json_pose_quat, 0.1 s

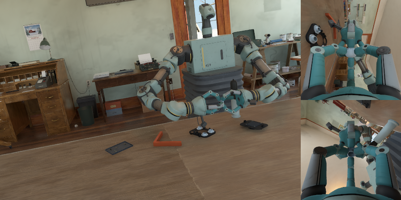R 501 -139 901, -4 100 -3, -100 -4 0, 17, tips 0 -16 133, 15 8 133, -15 8 133. L 499 -142 901, -1 -100 0, 50 0 86, 21, tips 0 18 131, 17 -9 131, -17 -10 131. Base. Camera 1575 -577 1247, -97 9 -24, 13 98 -15
{"right": {"position": [0.501, -0.139, 0.901], "rotation": [0.482, -0.517, 0.496, 0.505], "gripper": 0.017, "thumb": [0.000, -0.016, 0.133], "index": [0.015, 0.008, 0.133], "middle": [-0.015, 0.008, 0.133]}, "left": {"position": [0.499, -0.142, 0.901], "rotation": [0.682, 0.683, 0.183, -0.186], "gripper": 0.021, "thumb": [0.000, 0.018, 0.131], "index": [0.017, -0.009, 0.131], "middle": [-0.017, -0.010, 0.131]}, "base": [0.000, 0.000, 0.000]}

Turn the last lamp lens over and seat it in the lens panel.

{"right": {"position": [0.501, -0.138, 0.902], "gripper": 0.015, "thumb": [0.000, -0.016, 0.132], "index": [0.012, 0.007, 0.132], "middle": [-0.014, 0.007, 0.132]}, "left": {"position": [0.499, -0.143, 0.901], "gripper": 0.007, "thumb": [0.000, 0.016, 0.129], "index": [0.013, -0.009, 0.130], "middle": [-0.013, -0.008, 0.130]}}
